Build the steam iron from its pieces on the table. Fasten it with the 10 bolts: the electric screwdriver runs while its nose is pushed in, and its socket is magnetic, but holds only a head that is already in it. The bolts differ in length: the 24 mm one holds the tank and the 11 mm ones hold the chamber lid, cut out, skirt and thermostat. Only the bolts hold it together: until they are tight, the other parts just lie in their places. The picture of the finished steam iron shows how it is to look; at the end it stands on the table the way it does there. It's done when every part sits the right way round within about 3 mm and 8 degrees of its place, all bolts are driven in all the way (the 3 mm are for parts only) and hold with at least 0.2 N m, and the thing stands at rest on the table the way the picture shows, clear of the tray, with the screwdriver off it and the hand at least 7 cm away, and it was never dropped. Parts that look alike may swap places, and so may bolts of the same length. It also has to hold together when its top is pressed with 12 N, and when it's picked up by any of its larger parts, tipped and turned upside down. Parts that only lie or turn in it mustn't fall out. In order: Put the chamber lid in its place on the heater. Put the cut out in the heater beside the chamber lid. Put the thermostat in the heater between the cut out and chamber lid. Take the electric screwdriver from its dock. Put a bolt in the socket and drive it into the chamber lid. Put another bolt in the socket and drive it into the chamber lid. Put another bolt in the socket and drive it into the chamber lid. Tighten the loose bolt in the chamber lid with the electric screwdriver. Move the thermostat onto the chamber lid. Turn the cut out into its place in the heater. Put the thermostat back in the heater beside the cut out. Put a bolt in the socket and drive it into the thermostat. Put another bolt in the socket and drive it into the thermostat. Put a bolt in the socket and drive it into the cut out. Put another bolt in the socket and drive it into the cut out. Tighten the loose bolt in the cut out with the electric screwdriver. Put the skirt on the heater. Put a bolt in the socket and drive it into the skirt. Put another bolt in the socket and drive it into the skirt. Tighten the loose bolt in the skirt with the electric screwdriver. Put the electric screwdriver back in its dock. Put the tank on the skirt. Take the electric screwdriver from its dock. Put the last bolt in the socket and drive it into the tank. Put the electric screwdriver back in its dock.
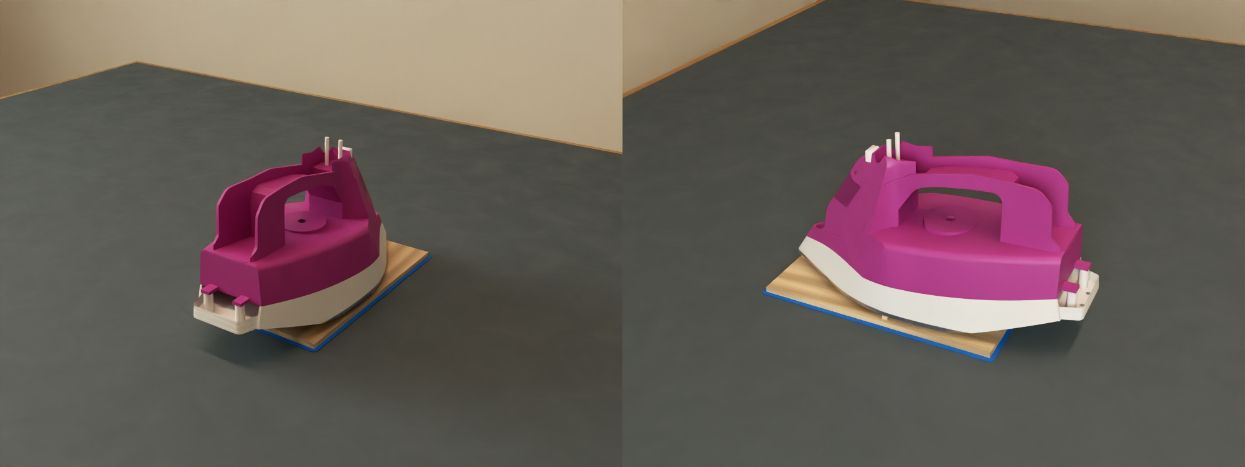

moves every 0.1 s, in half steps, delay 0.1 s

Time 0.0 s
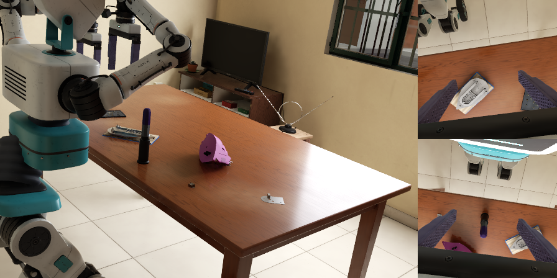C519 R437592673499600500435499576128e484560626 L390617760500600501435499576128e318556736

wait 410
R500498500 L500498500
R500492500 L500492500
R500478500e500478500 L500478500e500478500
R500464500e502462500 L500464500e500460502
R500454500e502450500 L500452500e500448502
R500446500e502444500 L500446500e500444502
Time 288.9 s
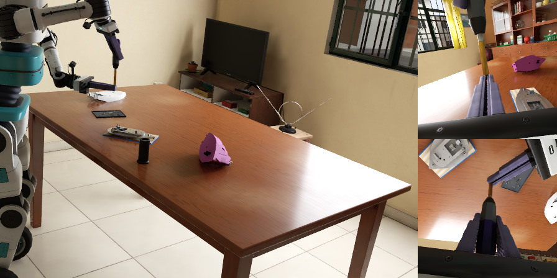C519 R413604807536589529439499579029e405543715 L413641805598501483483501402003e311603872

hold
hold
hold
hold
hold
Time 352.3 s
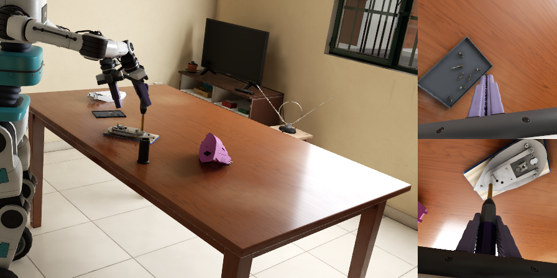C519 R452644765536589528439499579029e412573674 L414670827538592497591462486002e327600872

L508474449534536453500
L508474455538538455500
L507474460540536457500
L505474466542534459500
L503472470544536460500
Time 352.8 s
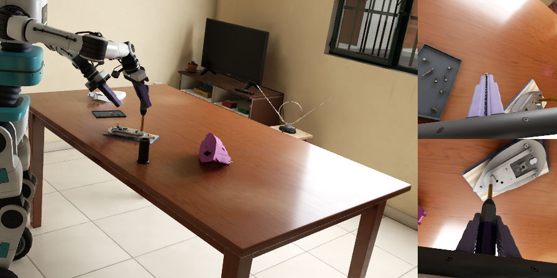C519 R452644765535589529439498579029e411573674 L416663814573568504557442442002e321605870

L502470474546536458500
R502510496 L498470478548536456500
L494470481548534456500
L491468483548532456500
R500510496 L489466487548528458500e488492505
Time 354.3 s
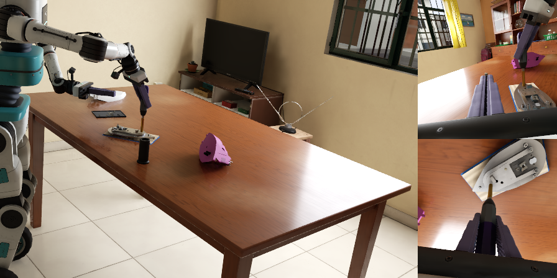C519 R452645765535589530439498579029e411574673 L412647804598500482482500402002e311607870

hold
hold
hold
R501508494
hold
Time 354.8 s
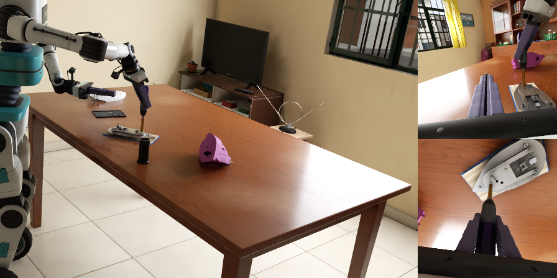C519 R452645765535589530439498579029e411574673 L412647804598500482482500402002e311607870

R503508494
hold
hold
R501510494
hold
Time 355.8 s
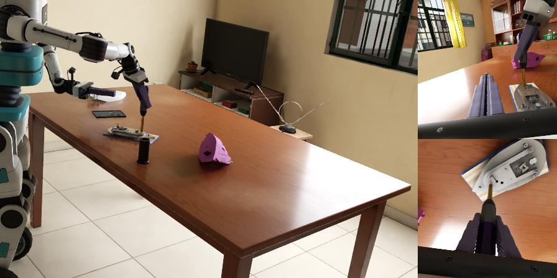C519 R452645765535589530439498579029e411574673 L412647804598500482482500402002e311607870

hold
hold
hold
hold
hold
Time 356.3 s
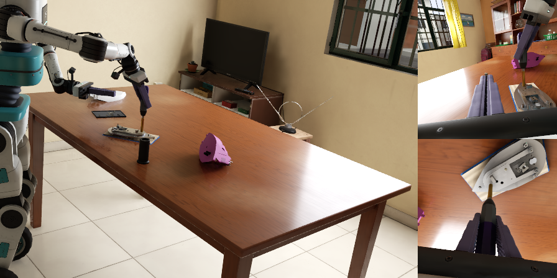C519 R452645765535589530439498579029e411574673 L412647804598500482482500402002e311607870

hold
hold
hold
hold
hold
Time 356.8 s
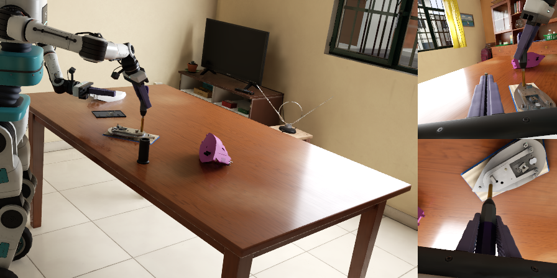C519 R452645765535589530439498579029e411574673 L412647804598500482482500402002e311607870

R501506494
R503500494
R503498494
R503498494
hold
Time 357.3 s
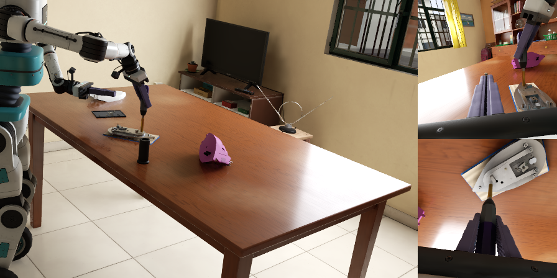C519 R452644765535589530439497579029e411574673 L412648804598500482482500402002e311607870

R501502494
R501508494496500498500
R503512494
R503512494
hold
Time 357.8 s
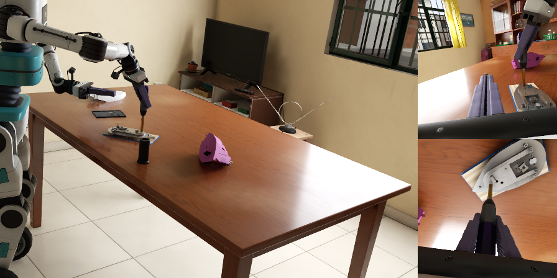C519 R452645765535589530439498579029e411574673 L412647804598500482482500402002e311607870

hold
hold
hold
hold
hold
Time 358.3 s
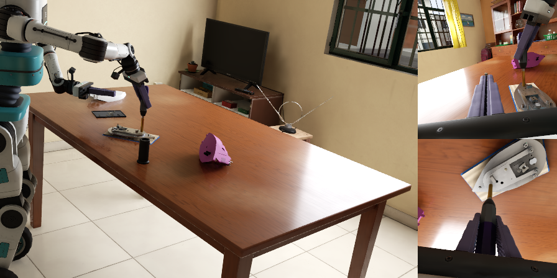C519 R452645765535589530439498579029e411574673 L412647804598500482482500402002e311607870

hold
hold
hold
hold
hold
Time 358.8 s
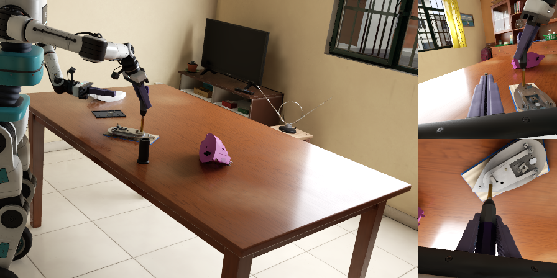C519 R452645765535589530439498579029e411574673 L412647804598500482482500402002e311607870

hold
hold
R503508494
R503502494
R502498496
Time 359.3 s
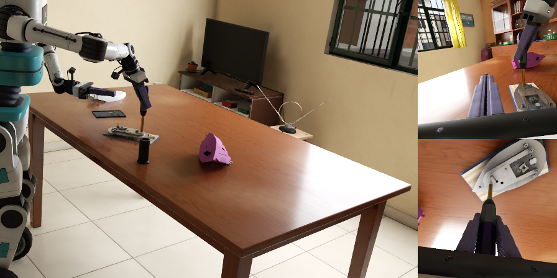C519 R452645765535589530439498579029e411574673 L412647804598500482482500402002e311607870

R503498494
hold
R501502494
R501506494
R501510494
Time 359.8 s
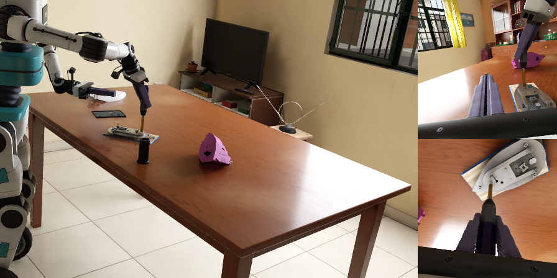C519 R452644765535589530439497579029e411574673 L412647804598500482482500402002e311607870

R500514496
hold
hold
hold
R503510494
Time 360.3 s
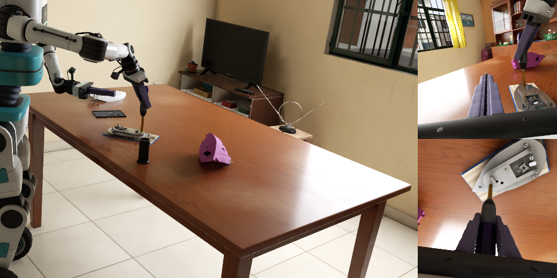C519 R452645765535589530439498579029e411574673 L412647804598500482482500402002e311607870

hold
hold
hold
hold
hold
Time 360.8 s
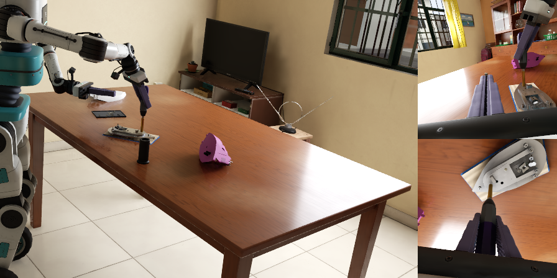C519 R452645765535589530439498579029e411574673 L412647804598500482482500402002e311607870

hold
hold
hold
hold
hold
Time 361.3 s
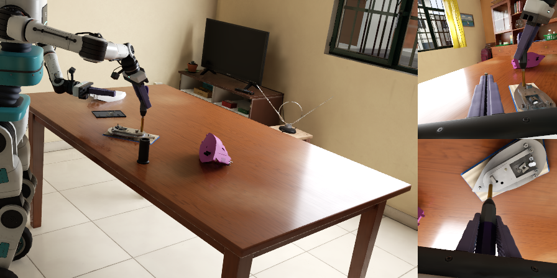C519 R452645765535589530439498579029e411574673 L412647804598500482482500402002e311607870

R503506494
R503500494
R503498494
R501498494
R501500494
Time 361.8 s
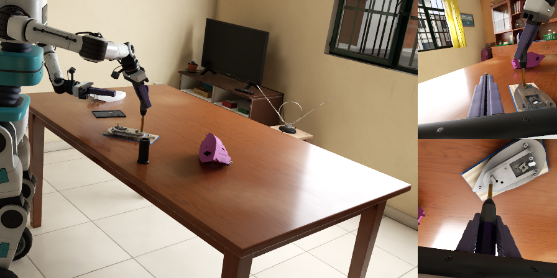C519 R452644765535589530439498579029e411574673 L412648804598500482482500402002e311607870

R501504494
R500510496
R500514496
hold
hold
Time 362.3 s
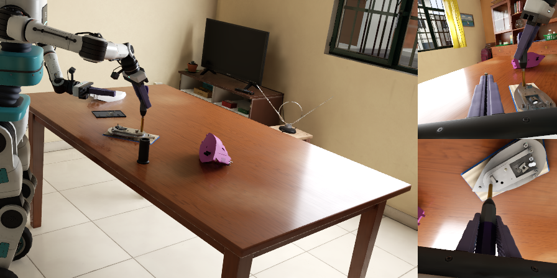C519 R452645765536589530439498579029e411574673 L412647804598500482482500402002e311607870

R503510494
hold
hold
R501510494
hold
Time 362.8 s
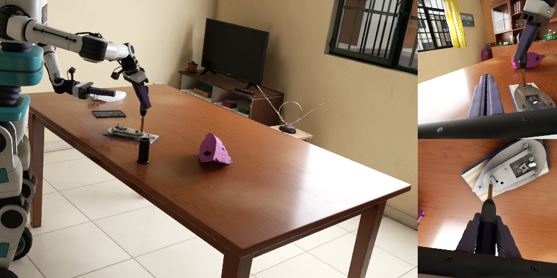C519 R452645765535589530439498579029e411574673 L412647804598500482482500402002e311607870

hold
hold
hold
hold
hold
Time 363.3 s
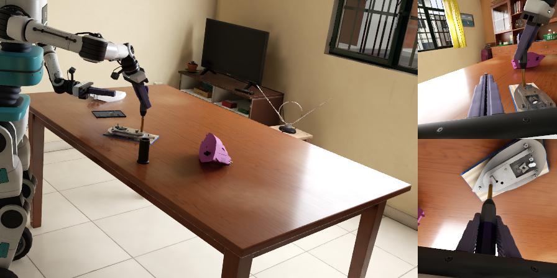C519 R452645765535589530439498579029e411574673 L412647804598500482482500402002e311607870

hold
hold
R501508494
R501502494
R501500494
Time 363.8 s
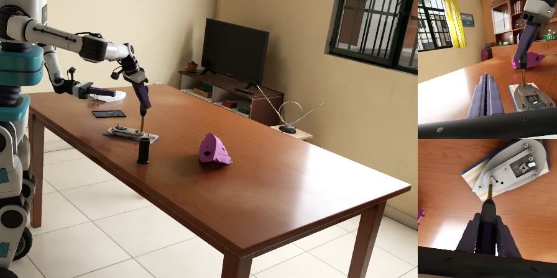C519 R452645765536588530439498579029e411574673 L412647804598500482482500402002e311607870

R501498494
R500500496
R502504496
R503508494
R503512494
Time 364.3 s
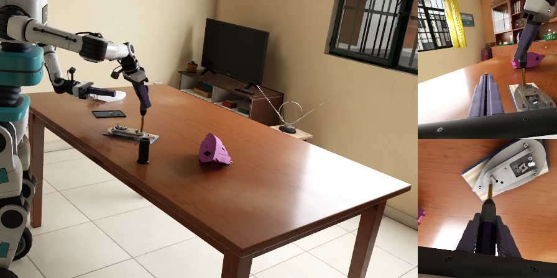C519 R452644765535589530439498579029e411574673 L412647804598500482482500402002e311607870

R501514494
hold
hold
hold
R503510494
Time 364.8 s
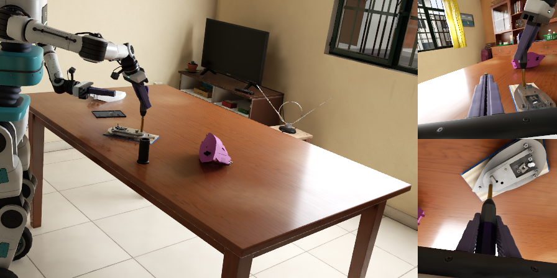C519 R452645765536588530439498579029e411574673 L412647804598500482482500402002e311607870

hold
hold
hold
hold
hold
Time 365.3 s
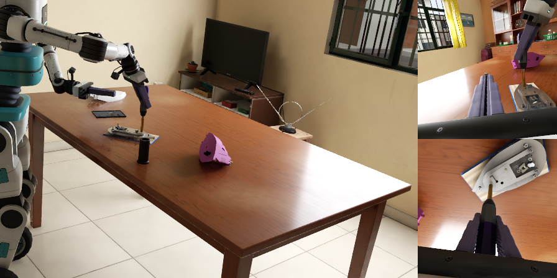C519 R452645765535589530439498579029e411574673 L412647804598500482482500402002e311607870

hold
hold
hold
hold
hold
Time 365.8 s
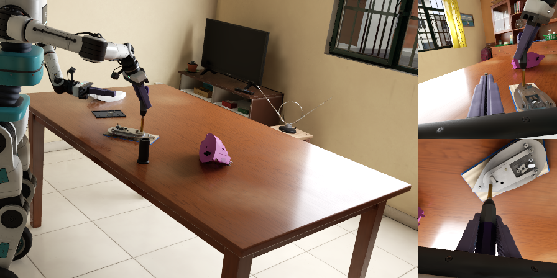C519 R452645765535589530439498579029e411574673 L412647804598500482482500402002e311607870

R501504494
R501498494
R503496494
hold
R502502496
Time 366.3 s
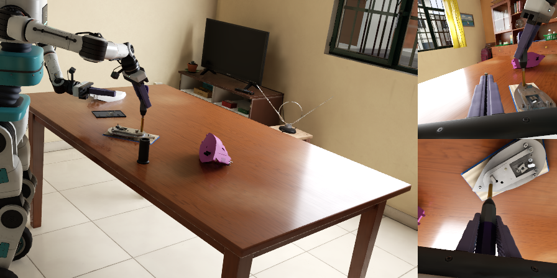C519 R452644765535589530439498579029e411574673 L412648804598500482482500402002e311607870

R500506496
R500510496
R502514496
hold
hold
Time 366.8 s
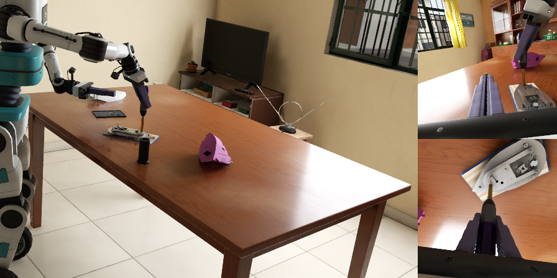C519 R452645765535589530439498579029e411574673 L412647804598500482482500402002e311607870

hold
hold
hold
hold
hold
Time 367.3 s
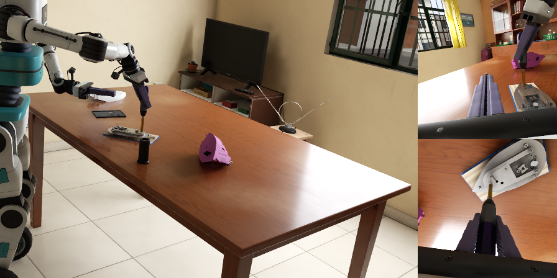C519 R452645765535589530439498579029e411574674 L412647804598500482482500402002e311607870

hold
hold
hold
hold
hold
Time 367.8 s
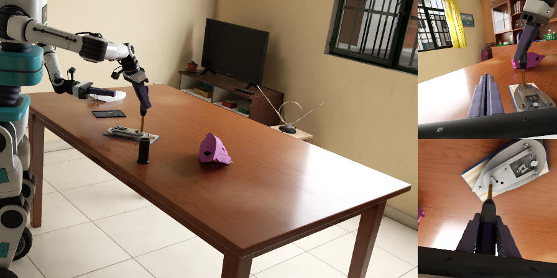C519 R452645765535589530439498579029e411574674 L412647804598500482482500402002e311607870

hold
hold
R501502494
R501498494
R503498494
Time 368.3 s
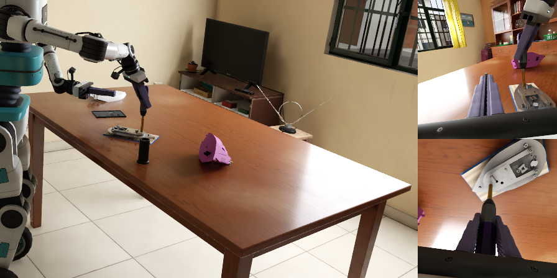C519 R452644765535589530439498579029e411574673 L412647804598500482482500402002e311607870

R502498496
R502500496
R500504496
R500510496
R500514496
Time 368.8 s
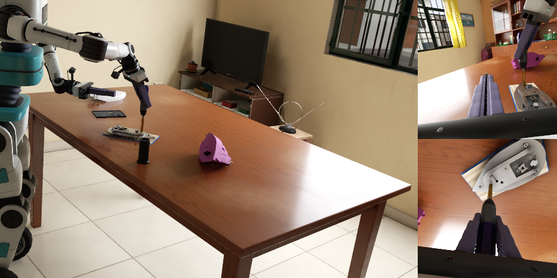C519 R452644765535589530439498579029e411574673 L412647804598500482482500402002e311607870

hold
hold
hold
hold
hold
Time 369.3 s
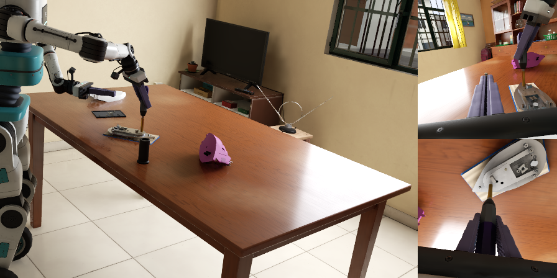C519 R452645765535589530439498579029e411574673 L412647804598500482482500402002e311607870

hold
hold
hold
hold
hold
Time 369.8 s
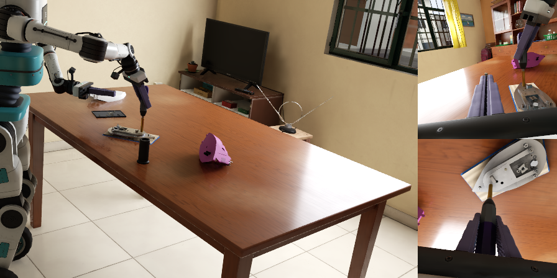C519 R452645765535589530439498579029e411574673 L412647804598500482482500402002e311607870

hold
hold
hold
hold
R501508494
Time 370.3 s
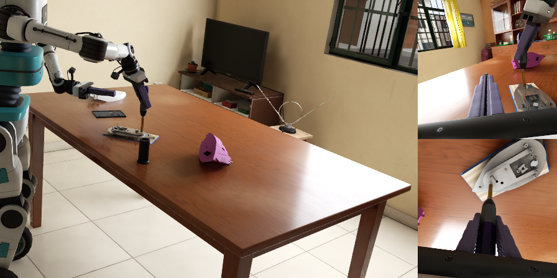C519 R452645765535589530439498579029e411574673 L412647804598500482482500402002e311607870

R501504494
R502498496
R502496496
hold
R500502496
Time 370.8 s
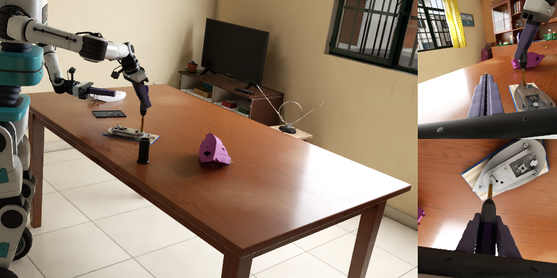C519 R452644765535589530439498579029e411574673 L412648804598500482482500402002e311607870

R500506496
R502510496
R502514496
hold
hold
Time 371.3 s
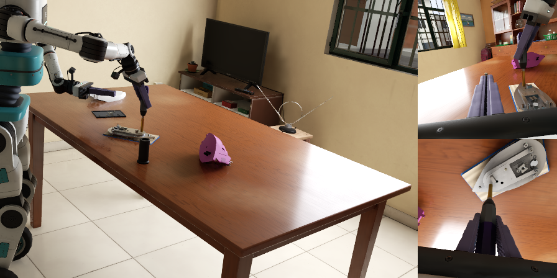C519 R452645765535589530439498579029e411574674 L412647804598500482482500402002e311607870

hold
hold
hold
hold
hold
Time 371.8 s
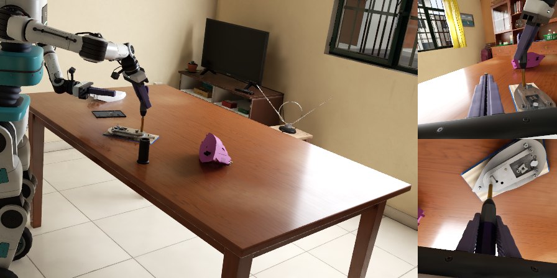C519 R452645765535589530439498579029e411574674 L412647804598500482482500402002e311607870

hold
hold
hold
hold
hold
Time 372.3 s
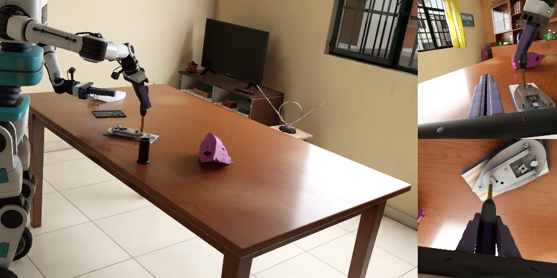C519 R452645765535589530439498579029e411574674 L412647804598500482482500402002e311607870

hold
hold
R503504494
R503500494
R503496494
